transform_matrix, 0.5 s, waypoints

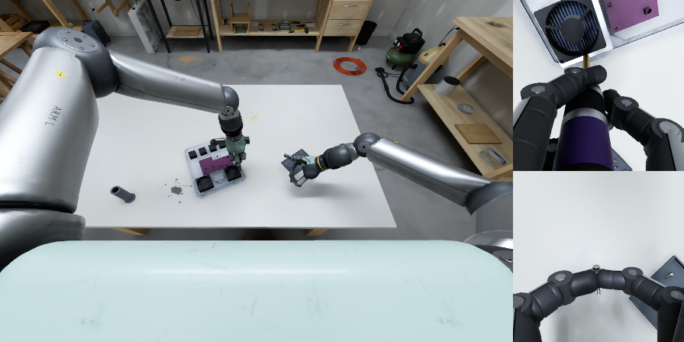R 474 -149 91, 9 60 -80, 99 -2 10, 0, tips 0 -8 129, 23 92 138, 0 5 131, -23 89 139. L 556 74 122, 7 -3 -100, 100 0 7, 24, tips 0 10 144, 23 -3 146, 0 -32 146, -23 9 139. Base. Head 0 60. Camera 121 -2 749, 50 0 -87, 0 -100 0
right matrix: -0.039 0.995 0.093 0.474 0.800 -0.025 0.599 -0.149 0.598 0.098 -0.795 0.091; gripper: 0.000; thumb: 0.000 -0.008 0.129; index: 0.023 0.092 0.138; middle: 0.000 0.005 0.131; ring: -0.023 0.089 0.139
left matrix: 0.003 0.997 0.072 0.556 0.999 0.000 -0.035 0.074 -0.035 0.072 -0.997 0.122; gripper: 0.024; thumb: 0.000 0.010 0.144; index: 0.023 -0.003 0.146; middle: 0.000 -0.032 0.146; ring: -0.023 0.009 0.139
base: 0.000 0.000 0.000
head: -0.002 1.049

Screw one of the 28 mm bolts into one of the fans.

right matrix: 0.070 0.949 0.308 0.489 0.282 -0.315 0.906 -0.104 0.957 0.024 -0.290 0.079; thumb: 0.000 -0.004 0.126; index: 0.023 0.094 0.137; middle: 0.000 0.001 0.130; ring: -0.023 0.088 0.140
left matrix: 0.003 0.998 0.070 0.555 0.999 0.000 -0.038 0.075 -0.037 0.071 -0.997 0.119; gripper: 0.009; thumb: 0.000 -0.008 0.135; index: 0.023 -0.002 0.146; middle: 0.000 -0.002 0.137; ring: -0.023 0.010 0.139
